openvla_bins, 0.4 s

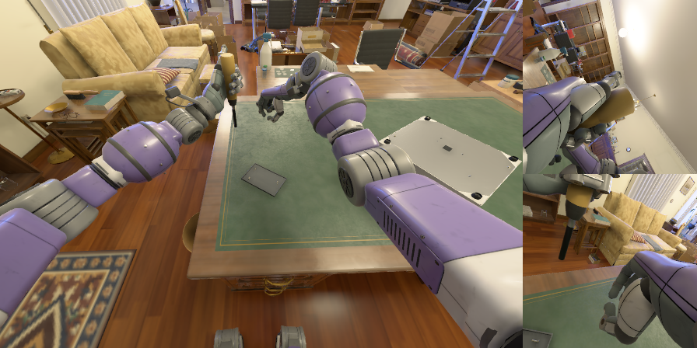R 18 -191 605, -21 63 75, -69 -64 34, 2, tips 18 35 106, 18 59 108, 6 44 74, -10 41 66. L -34 -271 452, 92 -32 -22, 13 78 -61, 0, tips 66 -95 79, 21 -32 78, 5 -27 63, -11 -27 54. Base. Head -2 51. Camera 534, 0 -63 -78

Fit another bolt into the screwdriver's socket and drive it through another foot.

128 128 128 128 128 128 3 128 128 128 128 128 128 128 128 128 128 128 128 128 128 128 128 128 128 0 128 128 128 128 128 128 128 128 128 128 128 128 130 156 128 128 128
